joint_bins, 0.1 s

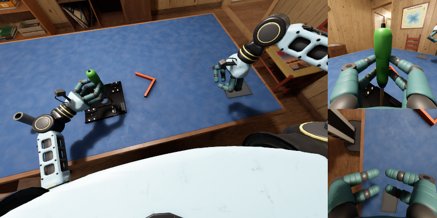R joints 41 88 -43 123 101 -82 28, 366 -303 952, -2 26 -97, 99 11 0, 9, tips 19 -13 109, 19 13 109, -19 13 109, -19 -13 109. L joints -11 13 13 108 100 -59 11, 487 179 941, 63 -78 2, -78 -63 1, 22, tips 19 20 130, 19 -18 130, -19 -19 130, -19 19 131. Torso joints 690. Base. Camera 113 -15 1369, 43 -10 -90, -22 -97 0

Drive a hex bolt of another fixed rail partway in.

128 128 128 128 128 128 128 21 128 128 128 128 128 128 128 128 128 128 128 128 139 128 125 117 127 128 127 16 128 128 128 128 128 128 128 128 128 128 128 128 128 128 128 128
